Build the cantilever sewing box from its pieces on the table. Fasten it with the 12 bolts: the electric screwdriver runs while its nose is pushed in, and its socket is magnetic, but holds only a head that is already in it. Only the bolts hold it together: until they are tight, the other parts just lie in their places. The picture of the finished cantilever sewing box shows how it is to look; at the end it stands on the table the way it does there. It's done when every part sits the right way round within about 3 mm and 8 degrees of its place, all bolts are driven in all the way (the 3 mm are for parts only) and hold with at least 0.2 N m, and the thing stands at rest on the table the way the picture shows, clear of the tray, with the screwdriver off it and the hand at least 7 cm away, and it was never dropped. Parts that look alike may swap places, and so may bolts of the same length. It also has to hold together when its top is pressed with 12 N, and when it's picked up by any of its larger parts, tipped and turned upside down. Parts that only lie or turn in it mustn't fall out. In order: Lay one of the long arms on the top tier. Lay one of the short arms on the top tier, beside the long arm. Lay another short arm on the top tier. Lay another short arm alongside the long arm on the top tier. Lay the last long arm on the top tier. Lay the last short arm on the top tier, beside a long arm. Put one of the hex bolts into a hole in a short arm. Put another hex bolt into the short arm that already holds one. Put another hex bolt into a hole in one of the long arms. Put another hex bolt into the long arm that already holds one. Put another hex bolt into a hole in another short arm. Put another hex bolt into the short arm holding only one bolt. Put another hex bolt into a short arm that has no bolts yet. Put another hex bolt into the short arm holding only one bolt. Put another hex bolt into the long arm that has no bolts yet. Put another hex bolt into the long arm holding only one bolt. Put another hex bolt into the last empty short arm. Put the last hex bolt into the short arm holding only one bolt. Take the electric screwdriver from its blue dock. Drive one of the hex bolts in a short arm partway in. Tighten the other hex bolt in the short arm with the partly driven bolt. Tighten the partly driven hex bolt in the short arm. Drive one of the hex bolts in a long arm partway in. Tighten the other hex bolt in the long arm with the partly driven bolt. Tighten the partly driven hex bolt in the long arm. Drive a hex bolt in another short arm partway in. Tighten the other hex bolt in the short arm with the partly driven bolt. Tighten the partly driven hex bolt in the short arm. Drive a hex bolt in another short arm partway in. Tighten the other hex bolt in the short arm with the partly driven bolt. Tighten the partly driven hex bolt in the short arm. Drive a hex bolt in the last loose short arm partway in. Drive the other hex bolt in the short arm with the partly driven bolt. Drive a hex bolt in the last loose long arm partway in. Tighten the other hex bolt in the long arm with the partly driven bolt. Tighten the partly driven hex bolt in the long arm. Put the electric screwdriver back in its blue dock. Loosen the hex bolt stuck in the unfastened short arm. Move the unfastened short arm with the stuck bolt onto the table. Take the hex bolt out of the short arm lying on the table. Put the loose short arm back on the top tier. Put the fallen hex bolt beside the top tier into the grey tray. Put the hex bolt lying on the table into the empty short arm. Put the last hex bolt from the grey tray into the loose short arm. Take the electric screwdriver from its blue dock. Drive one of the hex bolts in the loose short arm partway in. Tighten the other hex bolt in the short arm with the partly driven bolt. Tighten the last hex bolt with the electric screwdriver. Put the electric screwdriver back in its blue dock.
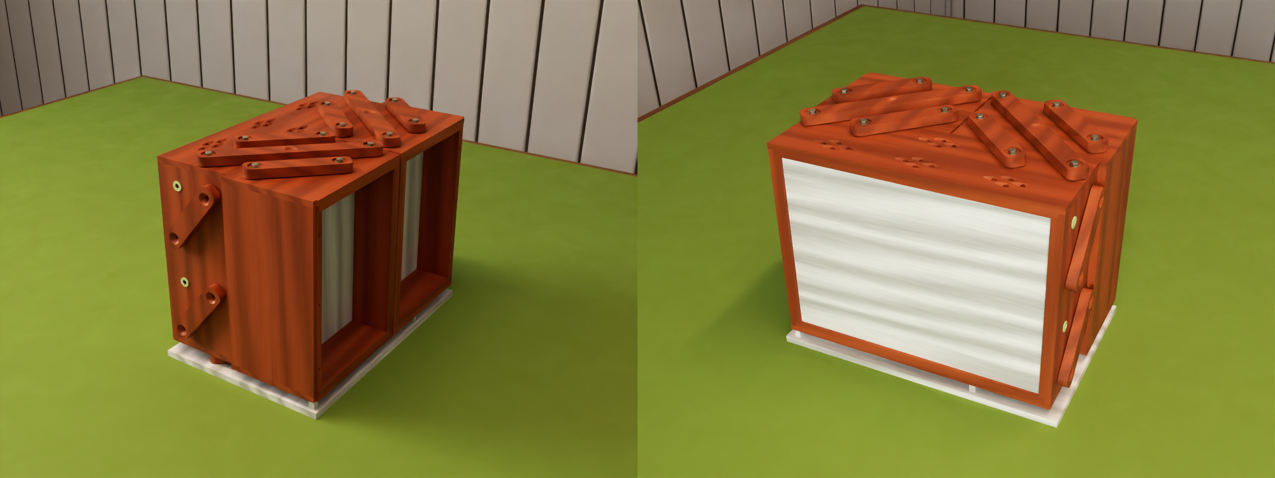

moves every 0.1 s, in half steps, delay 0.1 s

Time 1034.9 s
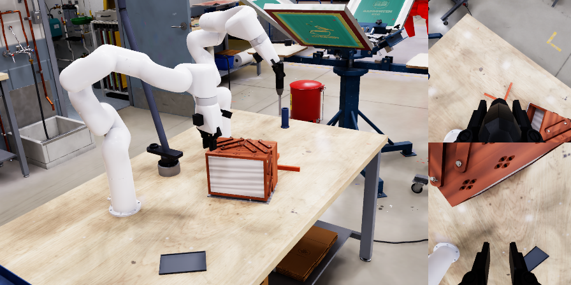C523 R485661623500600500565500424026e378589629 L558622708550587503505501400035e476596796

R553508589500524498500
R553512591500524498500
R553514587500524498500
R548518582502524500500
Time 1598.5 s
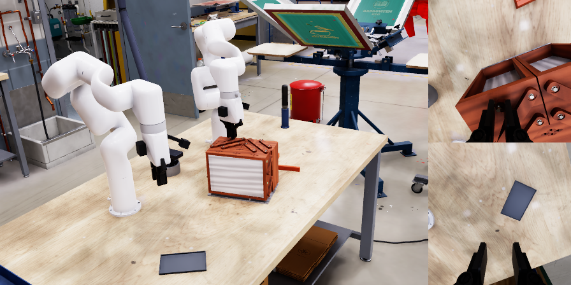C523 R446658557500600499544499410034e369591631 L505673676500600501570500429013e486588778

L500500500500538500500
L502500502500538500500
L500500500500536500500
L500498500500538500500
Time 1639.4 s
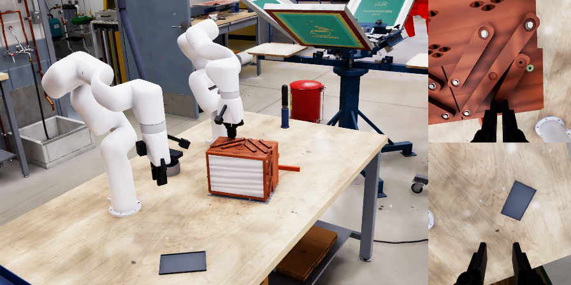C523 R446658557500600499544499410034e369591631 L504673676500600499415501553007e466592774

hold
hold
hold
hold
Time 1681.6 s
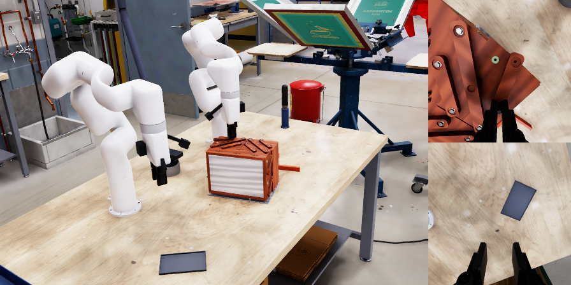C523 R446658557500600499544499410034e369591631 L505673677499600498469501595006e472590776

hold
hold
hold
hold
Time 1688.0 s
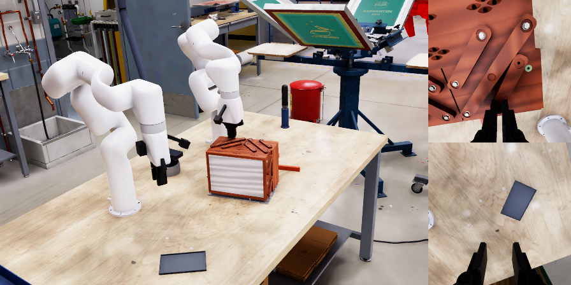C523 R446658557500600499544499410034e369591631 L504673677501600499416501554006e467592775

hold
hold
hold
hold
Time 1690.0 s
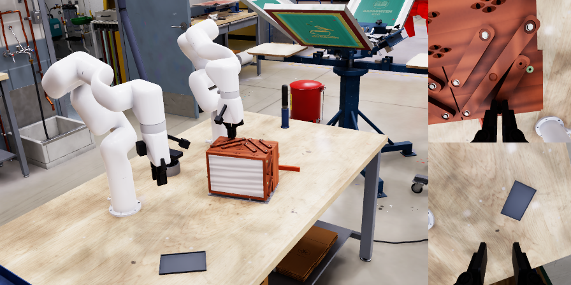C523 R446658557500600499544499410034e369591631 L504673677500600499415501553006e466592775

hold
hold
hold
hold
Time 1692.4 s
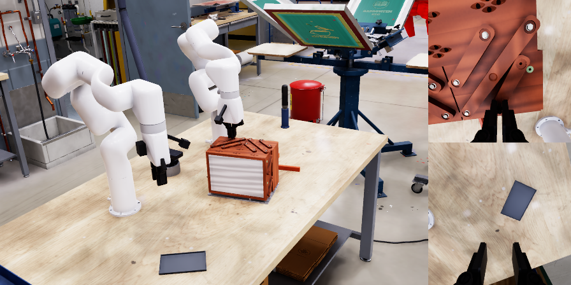C523 R446658557500600499544499410034e369591631 L504673677500600499415501553006e466592775

hold
hold
hold
hold
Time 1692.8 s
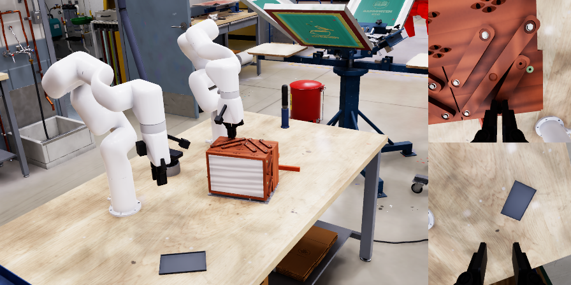C523 R446658557500600499544499410034e369591631 L504673677500600499415501553006e466592775

hold
hold
hold
hold
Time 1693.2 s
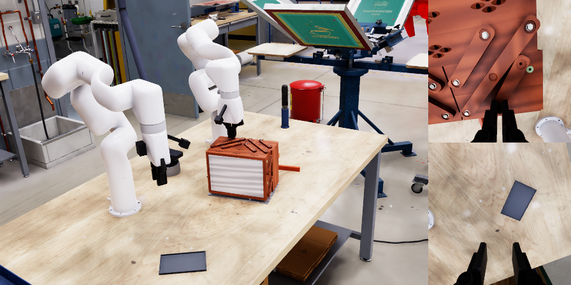C523 R446658557500600499544499410034e369591631 L504673677500600499415501553006e466592775

hold
hold
hold
hold
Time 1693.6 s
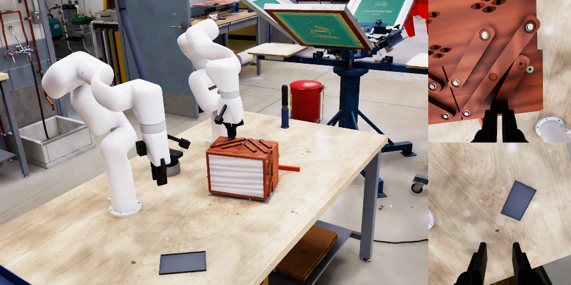C523 R446658557500600499544499410034e369591631 L504673677500600499415501553006e466592775

hold
hold
hold
hold
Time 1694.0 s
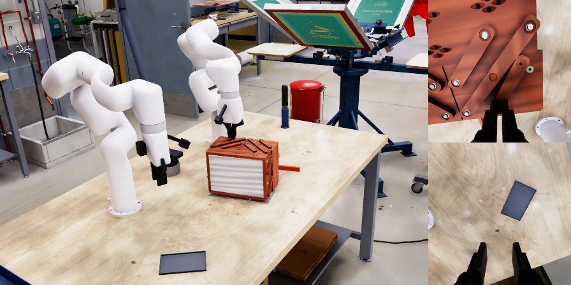C523 R446658557500600499544499410034e369591631 L504673677500600499415501553006e466592775

hold
hold
hold
hold
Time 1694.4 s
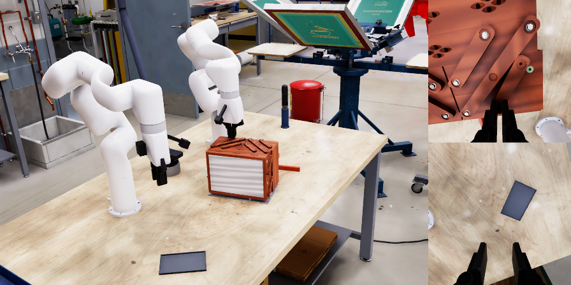C523 R446658557500600499544499410034e369591631 L504673677500600499415501553006e466592775

hold
hold
hold
hold
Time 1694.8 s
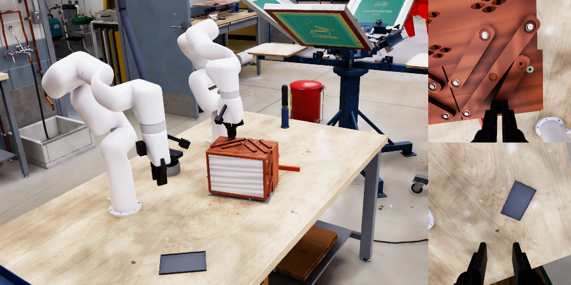C523 R446658557500600499544499410034e369591631 L504673677500600499415501553006e466592775

hold
hold
hold
hold
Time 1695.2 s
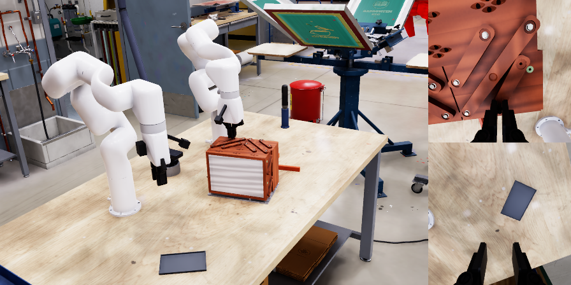C523 R446658557500600499544499410034e369591631 L504673677500600499415501553006e466592775

hold
L500500500
hold
hold
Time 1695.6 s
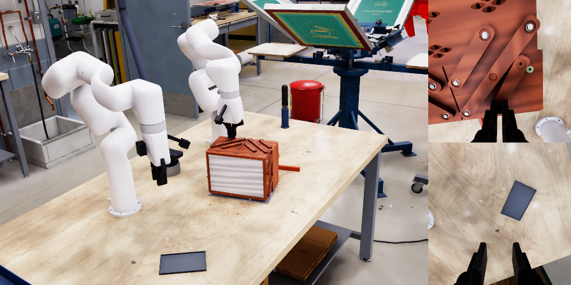C523 R446658557500600499544499410034e369591631 L504673677500600499415501553006e466592775

hold
hold
hold
hold
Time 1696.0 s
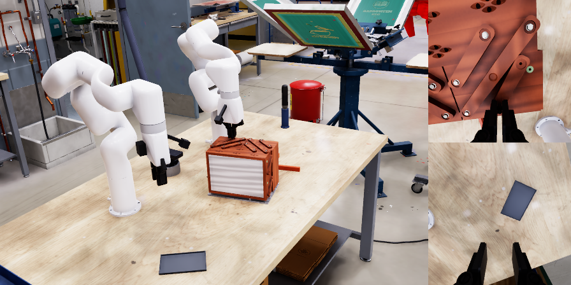C523 R446658557500600499544499410034e369591631 L504673677500600499415501553006e466592775

hold
hold
hold
hold
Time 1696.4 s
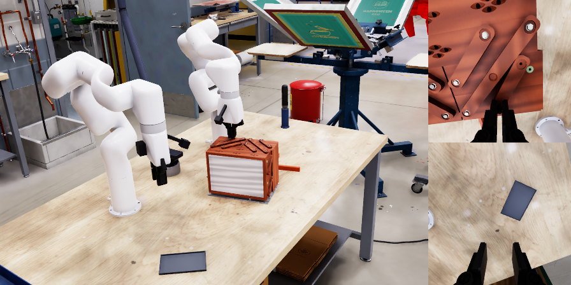C523 R446658557500600499544499410034e369591631 L504673677500600499415501553006e466592775

hold
hold
hold
hold
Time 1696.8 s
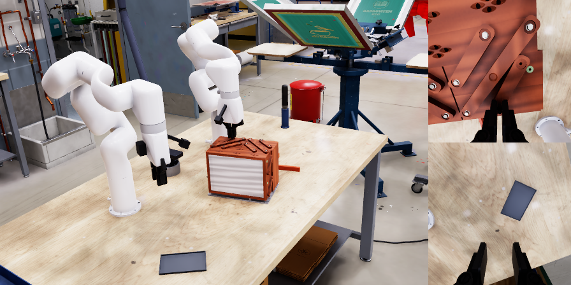C523 R446658557500600499544499410034e369591631 L504673677500600499415501553006e466592775

hold
hold
hold
hold
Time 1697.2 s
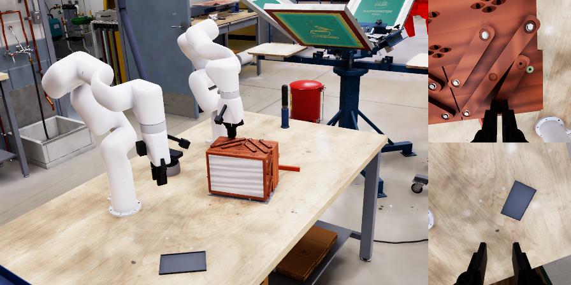C523 R446658557500600499544499410034e369591631 L504673677500600499415501553006e466592775

hold
L500500500500498500500
L500500500500492500500
L500500500500484500500
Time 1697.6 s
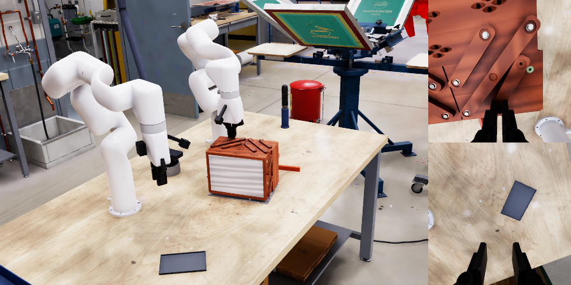C523 R446658557500600499544499410034e369591631 L504673677500600499415501552006e466592775

L500500500500480500500
L500500500500482500500
L500500500500488500500
hold
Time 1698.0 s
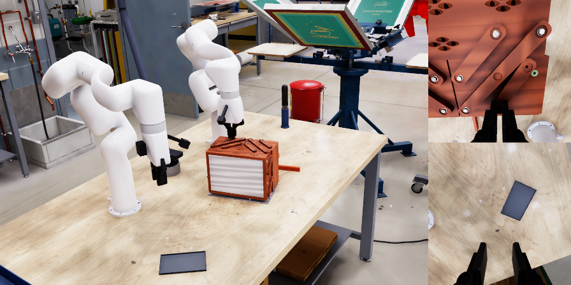C523 R446658557500600499544499410034e369591631 L504673676501600499409501541006e465592774

hold
hold
hold
hold
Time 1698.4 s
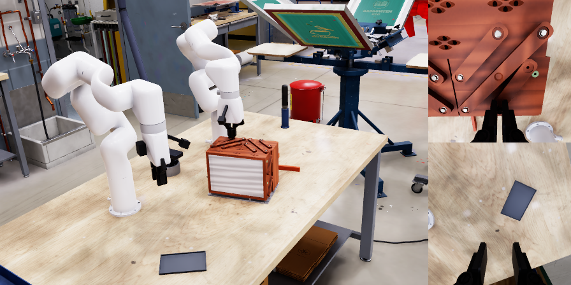C523 R446658557500600499544499410034e369591631 L504673676500600499408501540006e465592774

hold
hold
hold
hold
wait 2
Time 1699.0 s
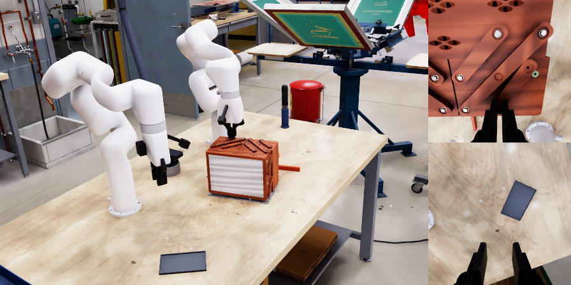C523 R446658557500600499544499410034e369591631 L504673676500600499408501540006e465592774

hold
hold
hold
hold
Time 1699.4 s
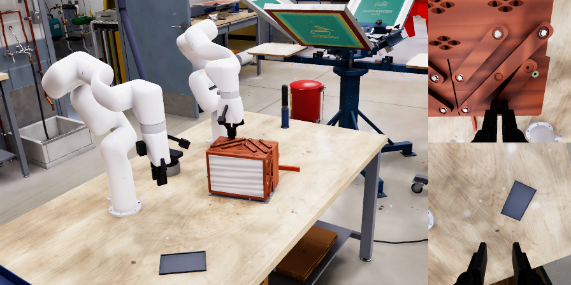C523 R446658557500600499544499410034e369591631 L504673676501600499408501540006e465592774

L500500500
hold
L500500500500498500500
L500500500500492500500
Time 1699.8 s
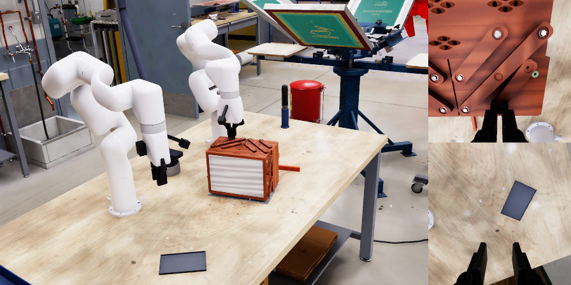C523 R446658557500600499544499410034e369591631 L504673676501600499408501540006e465592774

L500500500500484500500
L500500500500480500500
L500500500500482500500
L500500500500490500500
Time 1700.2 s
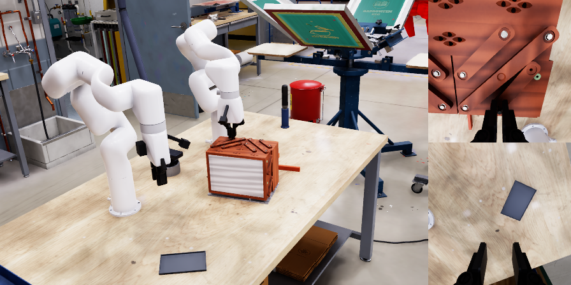C523 R446658557500600499544499410034e369591631 L504673676501600499405501531006e464593774

hold
hold
hold
hold
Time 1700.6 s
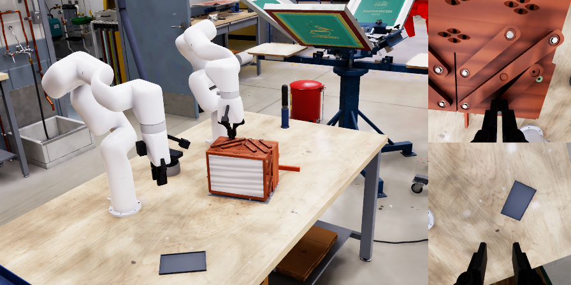C523 R446658557500600499544499410034e369591631 L504673676501600499404501527006e464593774

hold
hold
hold
hold
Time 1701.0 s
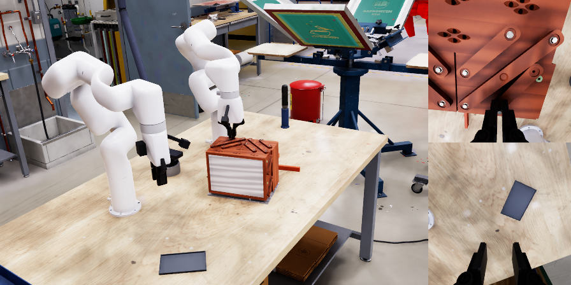C523 R446658557500600499544499410034e369591631 L504673676501600499404501527006e464593774

hold
hold
hold
hold
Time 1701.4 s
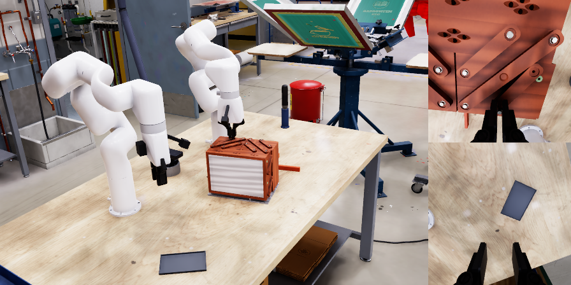C523 R446658557500600499544499410034e369591631 L504673676501600499404501527006e464593774

hold
hold
hold
hold
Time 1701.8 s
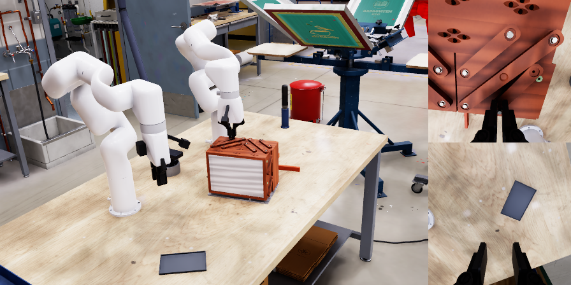C523 R446658557500600499544499410034e369591631 L504673676501600499404501527006e464593774

hold
L500500500500496500500
L500500500500490500500
L500500500500486500500
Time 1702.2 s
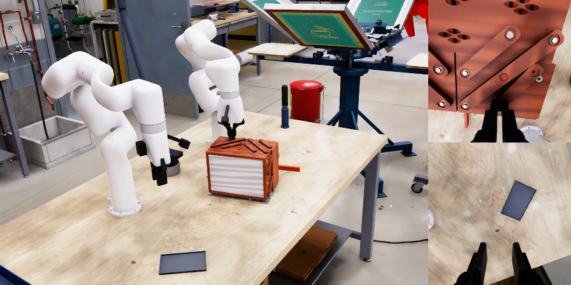C523 R446658557500600499544499410034e369591631 L504673676501600499404501527006e464593774

L500500500500486500500
L500500500500488500500
hold
hold
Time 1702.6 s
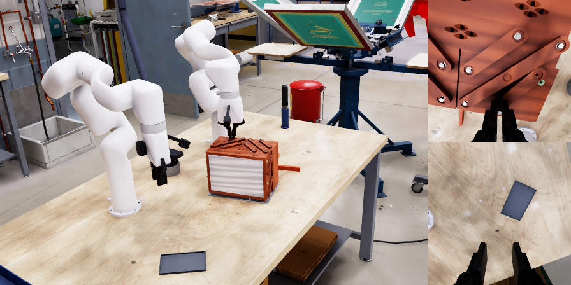C523 R446658557500600499544499410034e369591631 L504673676501600499402501518006e463593773

hold
hold
hold
hold
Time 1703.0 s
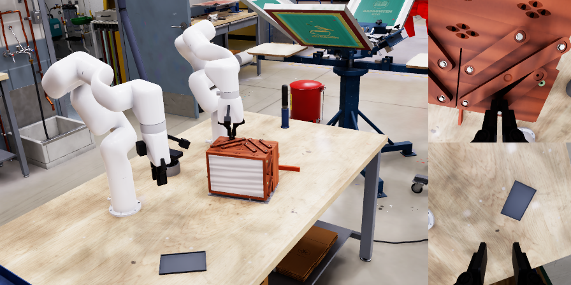C523 R446658557500600499544499410034e369591631 L504673676501600499401501517006e463593773

hold
hold
hold
hold
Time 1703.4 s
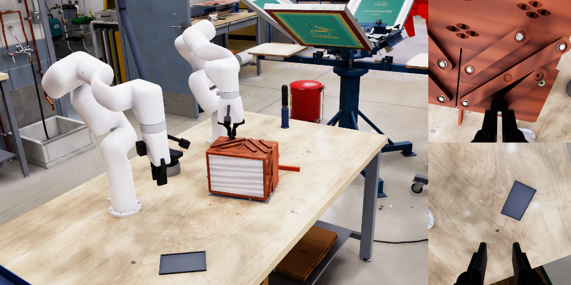C523 R446658557500600499544499410034e369591631 L504673676501600499401501517006e463593773

hold
hold
hold
hold
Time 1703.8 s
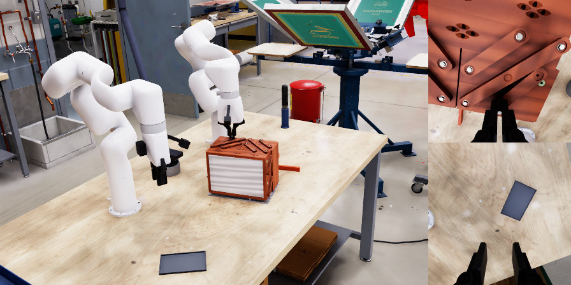C523 R446658557500600499544499410034e369591631 L504673676501600499401501517006e463593773

hold
hold
hold
hold
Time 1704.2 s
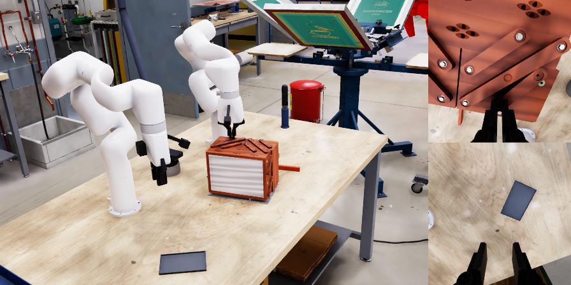C523 R446658557500600499544499410034e369591631 L504673676501600499401501517006e463593773

hold
hold
hold
hold
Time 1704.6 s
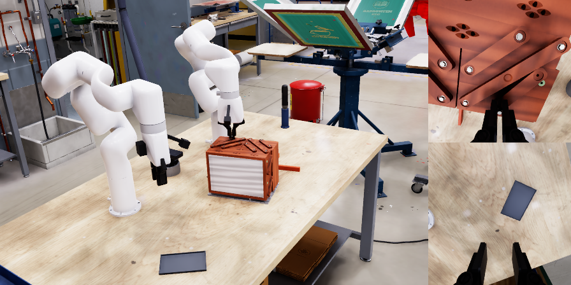C523 R446658557500600499544499410034e369591631 L504673676501600499401501517006e463593773

hold
hold
hold
hold
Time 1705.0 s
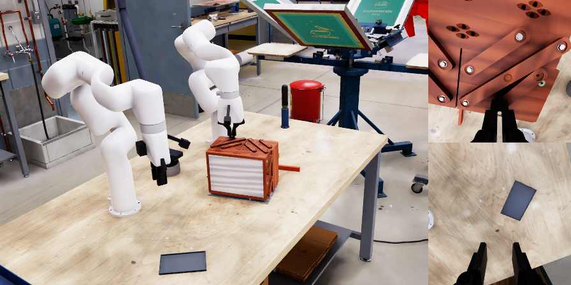C523 R446658557500600499544499410034e369591631 L504673676501600499401501517006e463593773

hold
hold
hold
hold
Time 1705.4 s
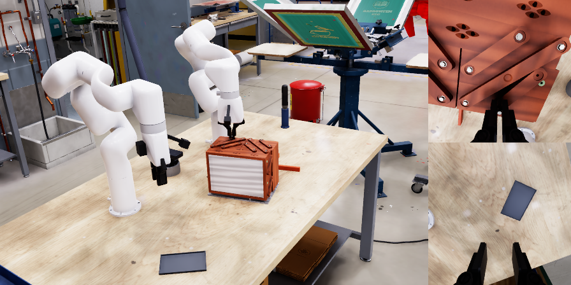C523 R446658557500600499544499410034e369591631 L504673676501600499401501517006e463593773

hold
hold
hold
hold
hold
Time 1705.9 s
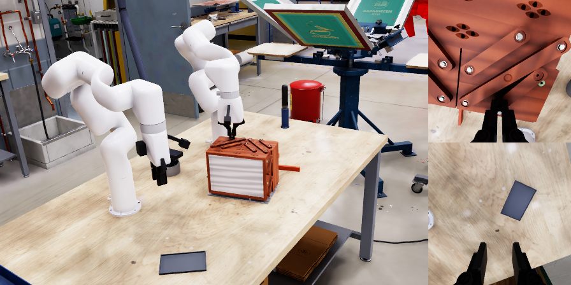C523 R446658557500600499544499410034e369591631 L504673676501600499401501517006e463593773

hold
hold
hold
hold
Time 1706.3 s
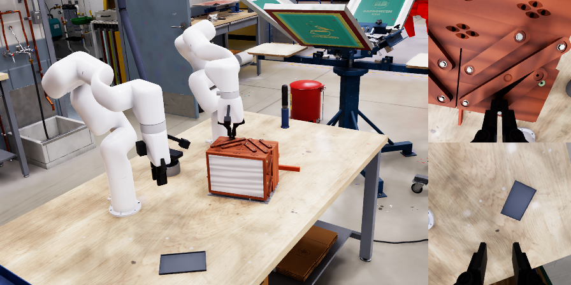C523 R446658557500600499544499410034e369591631 L504673676501600499401501517006e463593773

hold
hold
hold
hold
